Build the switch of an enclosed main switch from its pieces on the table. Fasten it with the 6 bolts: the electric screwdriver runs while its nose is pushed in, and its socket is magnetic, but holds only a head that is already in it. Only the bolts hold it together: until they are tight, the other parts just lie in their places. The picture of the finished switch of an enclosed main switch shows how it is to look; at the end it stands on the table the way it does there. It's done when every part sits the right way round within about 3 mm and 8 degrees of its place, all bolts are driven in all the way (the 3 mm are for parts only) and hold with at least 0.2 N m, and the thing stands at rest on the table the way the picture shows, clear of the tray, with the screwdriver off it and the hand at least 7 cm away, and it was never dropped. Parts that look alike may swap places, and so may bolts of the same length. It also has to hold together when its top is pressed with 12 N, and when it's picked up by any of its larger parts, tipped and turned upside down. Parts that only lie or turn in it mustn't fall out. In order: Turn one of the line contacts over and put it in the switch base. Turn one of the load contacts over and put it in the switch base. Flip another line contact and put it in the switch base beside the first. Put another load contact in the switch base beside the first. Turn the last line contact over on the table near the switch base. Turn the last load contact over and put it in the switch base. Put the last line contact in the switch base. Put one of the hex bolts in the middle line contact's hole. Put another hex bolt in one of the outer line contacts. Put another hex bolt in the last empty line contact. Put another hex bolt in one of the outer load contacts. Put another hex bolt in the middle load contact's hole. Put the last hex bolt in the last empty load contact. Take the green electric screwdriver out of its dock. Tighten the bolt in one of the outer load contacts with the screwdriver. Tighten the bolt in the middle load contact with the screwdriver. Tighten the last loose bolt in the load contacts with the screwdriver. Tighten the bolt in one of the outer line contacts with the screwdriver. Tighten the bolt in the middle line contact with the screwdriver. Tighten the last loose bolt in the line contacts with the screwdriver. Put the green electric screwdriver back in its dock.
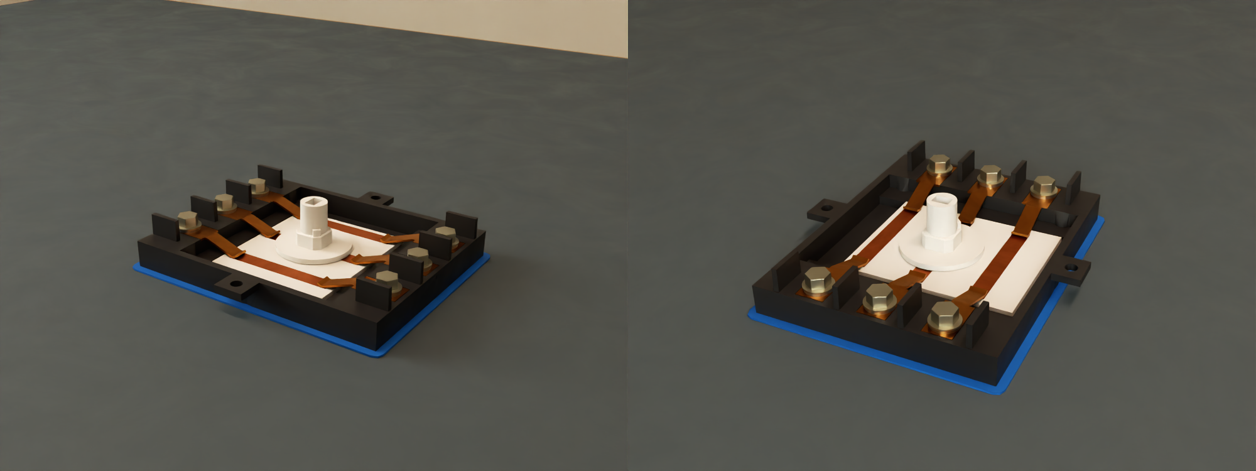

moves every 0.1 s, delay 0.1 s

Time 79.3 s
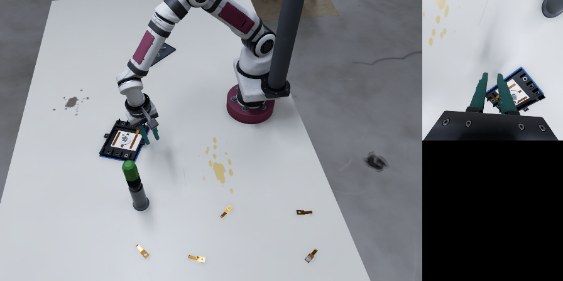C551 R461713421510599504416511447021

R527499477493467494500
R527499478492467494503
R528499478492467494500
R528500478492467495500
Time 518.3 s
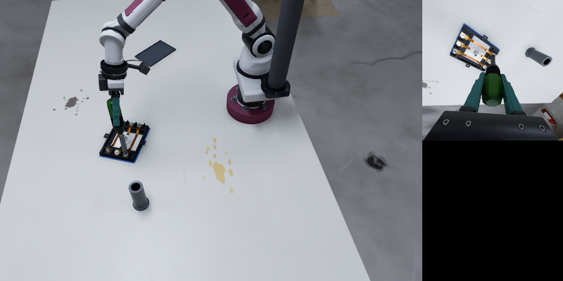C551 R435688419486596475531480407034

R499503500
R500503499502500501500
R501503498504500501500
R501502496505500501500
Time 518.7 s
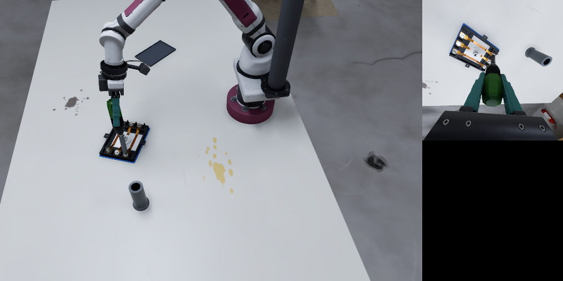C551 R436688419486596475531480407034

R501502496505500501500
R501503496505500501500
R501503495505500501500
R501503495504500501500
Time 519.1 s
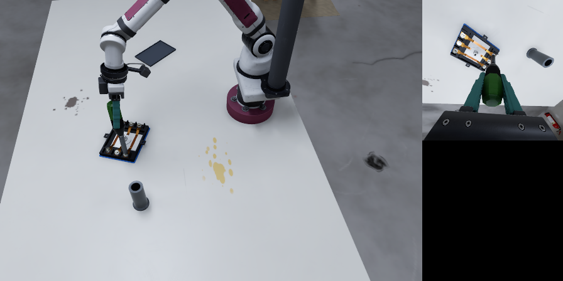C551 R436688417485597481531487406034

hold
hold
R500503500501500500500
hold
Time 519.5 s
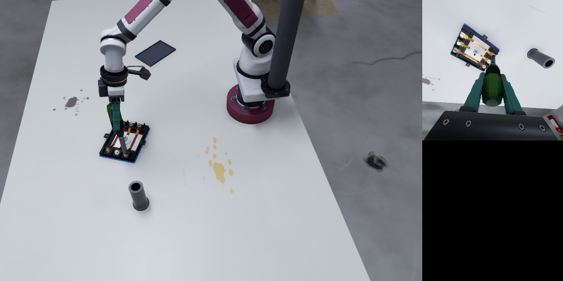C551 R436688416485597483531489405034

hold
hold
R501504499502500501500
R501504497504500501500
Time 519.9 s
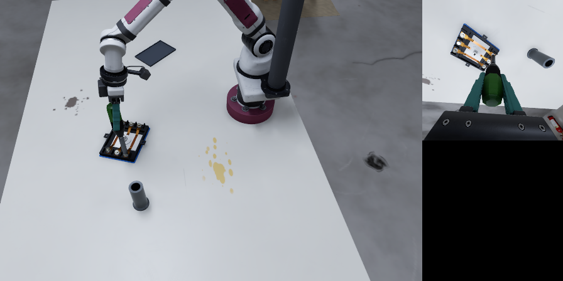C551 R436688416485597484531489405034

R501504496505500501500
R501505495504500501500
R501506495504500501500
R501503496504500501500
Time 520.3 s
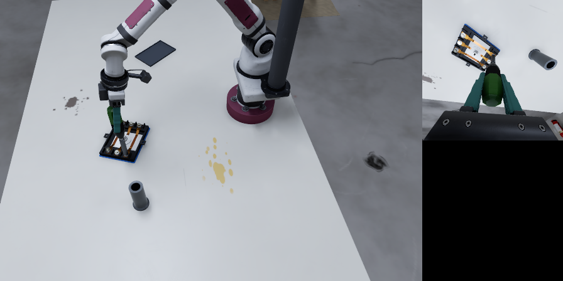C551 R437689414483598489531495405034

R501504497503500501500
R501504498502500500500
R501504499
R501505500
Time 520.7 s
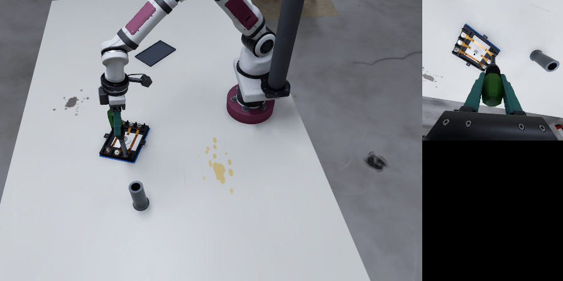C551 R437689413482598494531499405034

hold
R500504500
R500504500
R501505500
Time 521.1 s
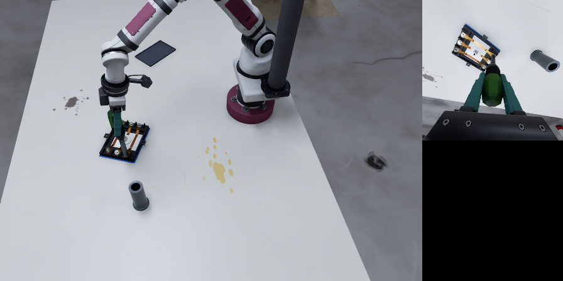C551 R437690413483598494531499405034

hold
hold
R500504500
R500505500
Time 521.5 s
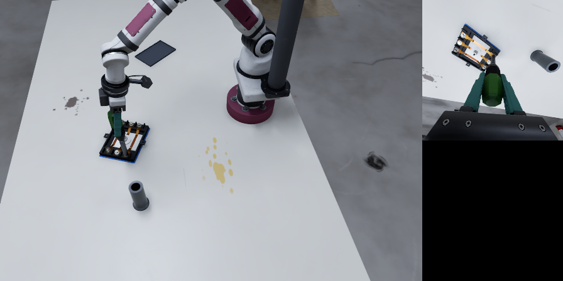C551 R437690413482598494531499405034

hold
hold
hold
hold
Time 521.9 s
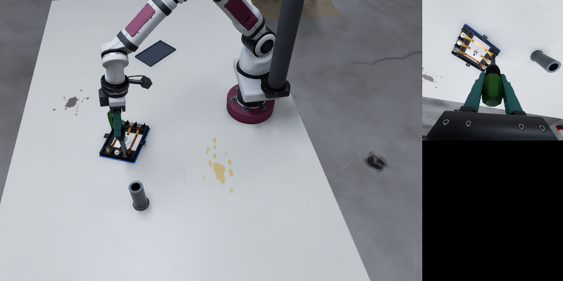C551 R437690413483598494531499405034

hold
hold
hold
hold
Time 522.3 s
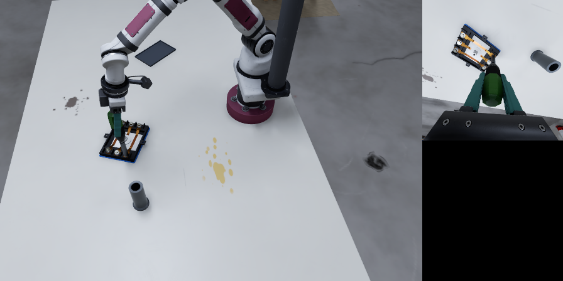C551 R437690413483598494531499405034

hold
hold
hold
hold
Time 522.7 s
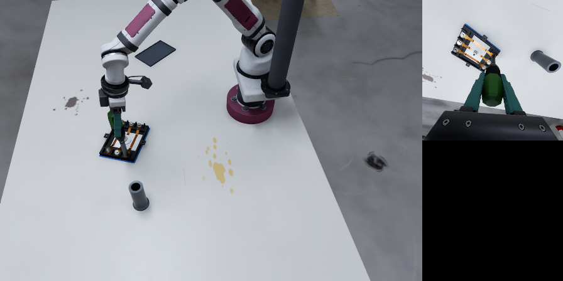C551 R437691413483598494531499405034

hold
hold
hold
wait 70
R500501500
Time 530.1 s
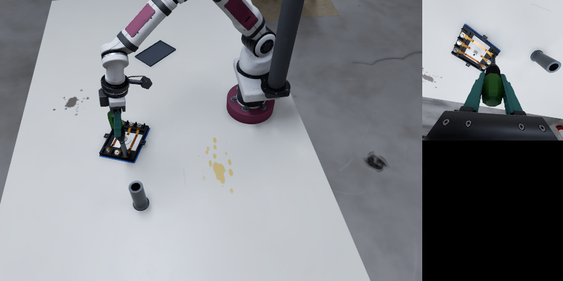C551 R437691413483598494531499405034

R500498500
R501494500
R500489500
R498484500
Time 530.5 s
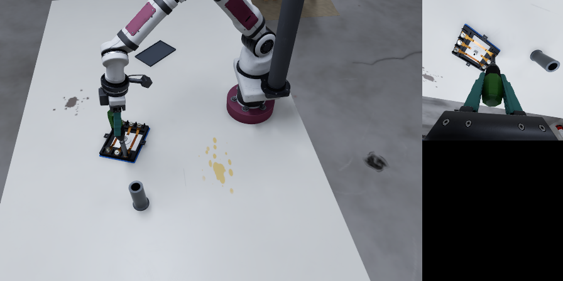C551 R437688413483598494531499405034

R491486502
R483491503
R482496503
R488500503
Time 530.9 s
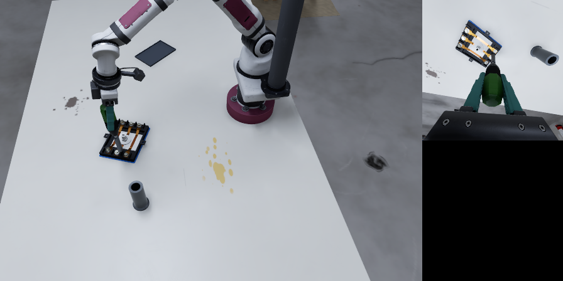C551 R431684414483598494531499405034

R494500501
hold
hold
hold
hold
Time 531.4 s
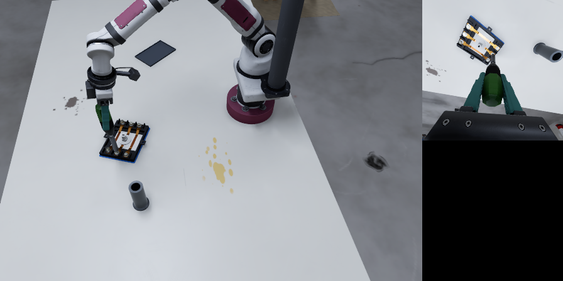C551 R430685414483598494531499405034

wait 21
R500500501
R499502501
R499503501
R499503501
R500503500
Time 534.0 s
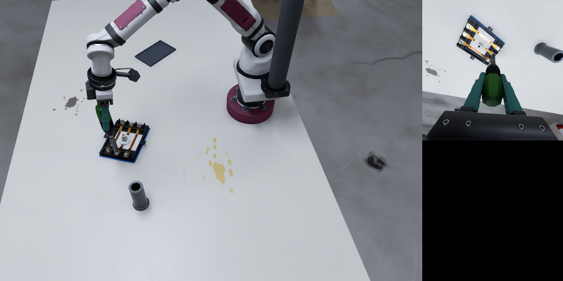C551 R429686414483598494531499405034

R500503500
R500503500
R500503500
R500504500
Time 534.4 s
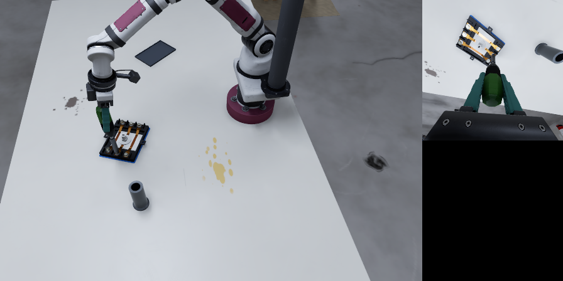C551 R429687414483598494531499405034

hold
R500503500
R500503500
hold
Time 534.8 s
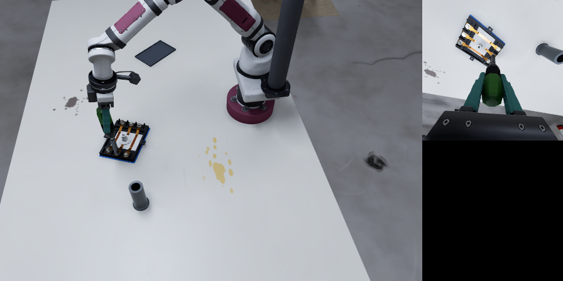C551 R429688414483598494531499405034

hold
R500501500
hold
hold
hold
R500502500
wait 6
R500503500
hold
R500504500
hold
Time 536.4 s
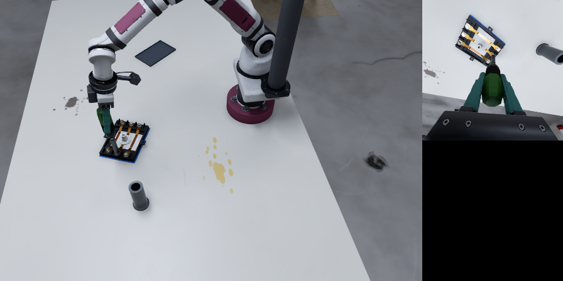C551 R429689414483598494531499405034

R500504500
hold
R500504500
hold
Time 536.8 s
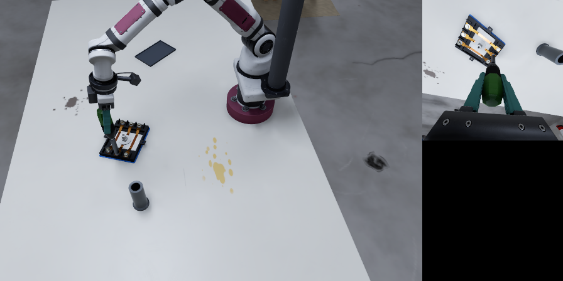C551 R429689414483598494531499405034

R500504501
hold
R500504500
hold
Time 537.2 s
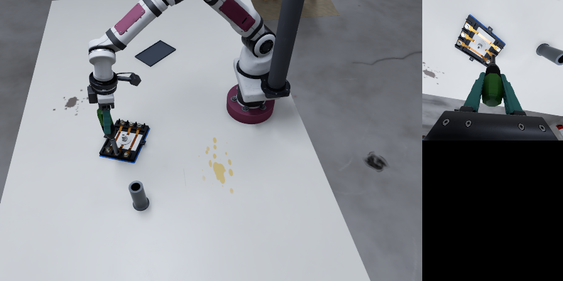C551 R429690414483598493531499405034

R500504500
hold
R500504501
hold
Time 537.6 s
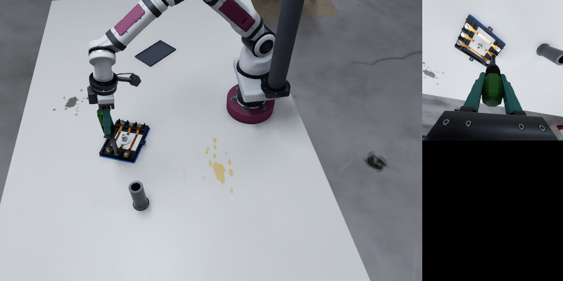C551 R429690414483598494531499405034

R500504500
hold
hold
hold
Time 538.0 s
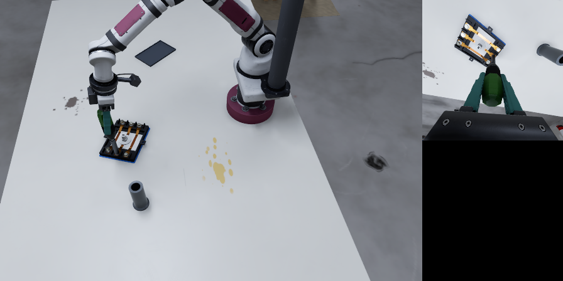C551 R429690414483598494531499405034

R500504501
hold
hold
hold
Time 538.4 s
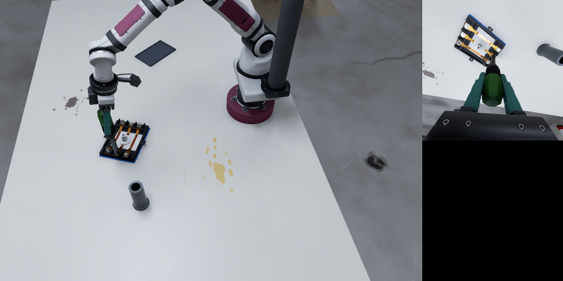C551 R429690414483598493531499405034

hold
hold
hold
hold
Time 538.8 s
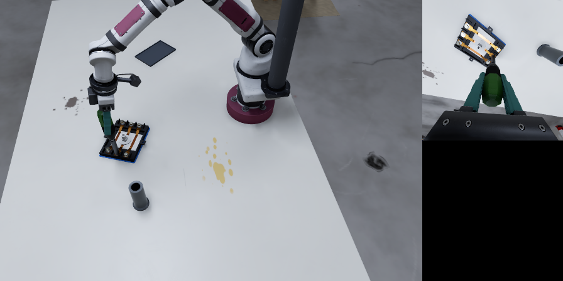C551 R429691414483598493531499405034

hold
hold
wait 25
R500501500
R500498500
